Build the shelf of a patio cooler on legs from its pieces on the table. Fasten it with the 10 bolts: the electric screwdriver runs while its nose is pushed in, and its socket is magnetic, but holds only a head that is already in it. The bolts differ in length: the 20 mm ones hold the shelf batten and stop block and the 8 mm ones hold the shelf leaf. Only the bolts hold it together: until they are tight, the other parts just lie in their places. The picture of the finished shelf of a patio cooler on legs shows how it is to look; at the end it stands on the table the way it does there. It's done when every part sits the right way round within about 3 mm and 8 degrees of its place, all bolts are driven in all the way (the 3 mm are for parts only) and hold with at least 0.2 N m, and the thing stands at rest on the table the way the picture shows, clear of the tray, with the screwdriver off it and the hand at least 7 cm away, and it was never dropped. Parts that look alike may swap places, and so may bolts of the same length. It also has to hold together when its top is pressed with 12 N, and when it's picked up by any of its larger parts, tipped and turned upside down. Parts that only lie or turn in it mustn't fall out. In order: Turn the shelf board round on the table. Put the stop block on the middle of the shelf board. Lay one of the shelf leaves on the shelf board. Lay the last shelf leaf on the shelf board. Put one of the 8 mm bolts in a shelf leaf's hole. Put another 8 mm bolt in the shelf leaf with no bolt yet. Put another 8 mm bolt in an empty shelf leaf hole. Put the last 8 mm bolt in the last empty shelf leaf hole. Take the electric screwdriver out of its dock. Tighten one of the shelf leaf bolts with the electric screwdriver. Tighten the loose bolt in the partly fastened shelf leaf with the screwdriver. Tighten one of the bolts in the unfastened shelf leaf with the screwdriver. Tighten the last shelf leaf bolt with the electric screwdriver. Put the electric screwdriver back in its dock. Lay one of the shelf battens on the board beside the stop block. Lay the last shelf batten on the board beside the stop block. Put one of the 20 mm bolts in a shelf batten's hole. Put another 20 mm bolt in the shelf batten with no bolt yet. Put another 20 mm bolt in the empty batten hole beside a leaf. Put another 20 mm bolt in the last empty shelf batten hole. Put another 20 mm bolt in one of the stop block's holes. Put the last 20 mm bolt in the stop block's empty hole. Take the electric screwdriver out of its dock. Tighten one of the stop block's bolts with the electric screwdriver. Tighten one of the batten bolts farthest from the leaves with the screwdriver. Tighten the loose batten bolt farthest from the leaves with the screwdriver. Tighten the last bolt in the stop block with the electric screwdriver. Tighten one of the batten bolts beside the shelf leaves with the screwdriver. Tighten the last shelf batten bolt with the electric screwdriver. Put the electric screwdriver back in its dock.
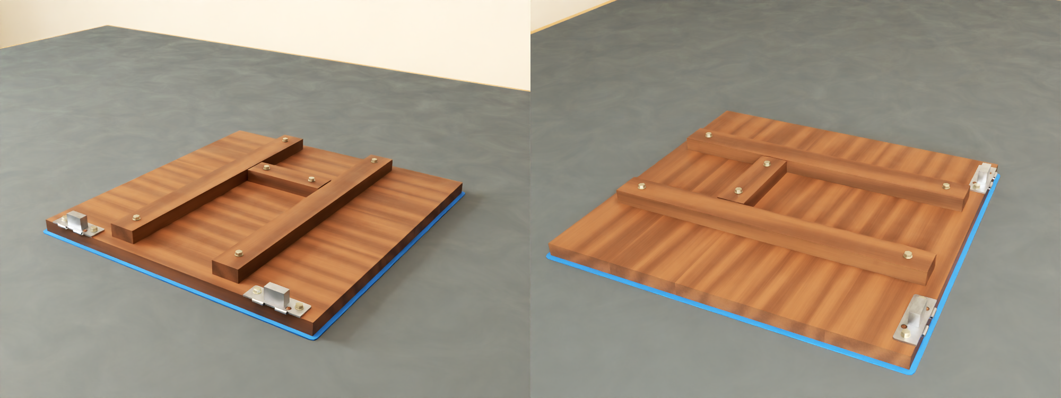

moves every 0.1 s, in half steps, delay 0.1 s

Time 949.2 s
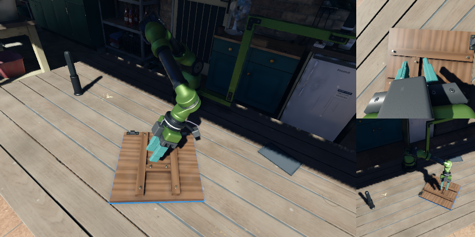C539 R487625359455588484468501595045e481544433

R461432540502510498500
R450438549502512498500
R444446556502512498500
R443454560502510500500e497470570
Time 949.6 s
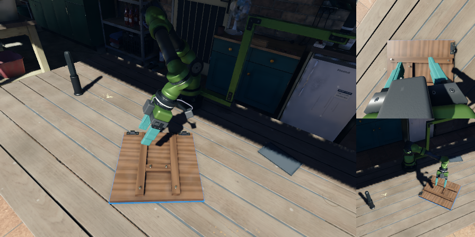C539 R479611368456589488475501597064e481535445

R441460561502510500500
R439466563502512498500
R437470563502512498500e505482564
R439474563502512498500
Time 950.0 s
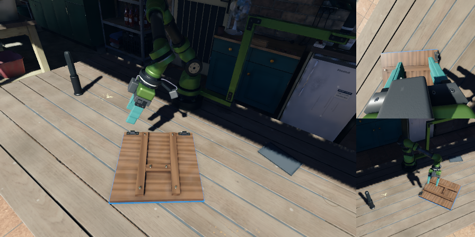C539 R468603380456589491482501598064e482529460

R444480558502510498500
R453486550500508500500e520484539
R458490547502508500500e573462516
R453488552502508500500e613450496
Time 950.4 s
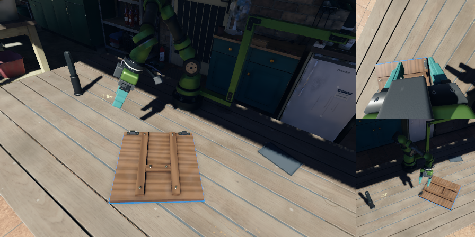C539 R454597394457590495491501600064e484526472

R442480558500510500500
R436480566500512498500
R434482570500512498500
R434484570500512498500e526494495
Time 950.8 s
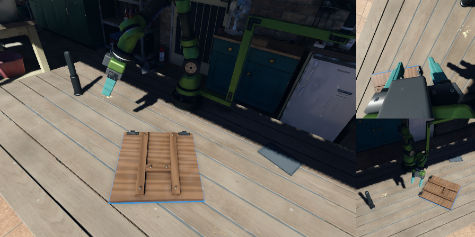C539 R442594407458591499498501600064e504518472

R432484568502510498500
R434484568502510498500e498500498
R436488570500512498500
R438488567500512498500e489502496
